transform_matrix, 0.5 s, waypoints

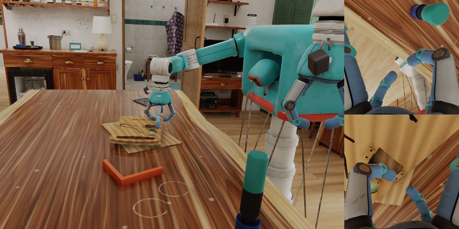R 487 -67 813, 0 0 -100, -99 15 0, 25, tips 0 -19 111, 96 0 108, 0 19 111, -96 0 109. L 303 588 1030, 0 0 -100, 100 -1 0, 26, tips 0 20 111, 96 0 109, 0 -20 111, -92 0 112. Base. Camera 577 951 1166, -13 -94 -30, -99 12 5
right matrix: -0.152 -0.988 0.000 0.487 -0.988 0.152 -0.003 -0.067 0.003 -0.001 -1.000 0.813; gripper: 0.025; thumb: 0.000 -0.019 0.111; index: 0.096 0.000 0.108; middle: 0.000 0.019 0.111; ring: -0.096 0.000 0.109
left matrix: 0.007 1.000 -0.003 0.303 1.000 -0.007 -0.004 0.588 -0.004 -0.003 -1.000 1.030; gripper: 0.026; thumb: 0.000 0.020 0.111; index: 0.096 0.000 0.109; middle: 0.000 -0.020 0.111; ring: -0.092 0.000 0.112
base: 0.000 0.000 0.000

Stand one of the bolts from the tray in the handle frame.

right matrix: -0.437 -0.899 -0.002 0.466 -0.899 0.437 -0.002 -0.228 0.003 0.001 -1.000 0.842; gripper: 0.022; thumb: 0.000 -0.018 0.111; index: 0.090 0.000 0.114; middle: 0.000 0.017 0.110; ring: -0.091 0.000 0.113
left matrix: 0.007 1.000 -0.003 0.303 1.000 -0.007 -0.003 0.588 -0.003 -0.003 -1.000 1.030; ring: -0.096 0.000 0.108
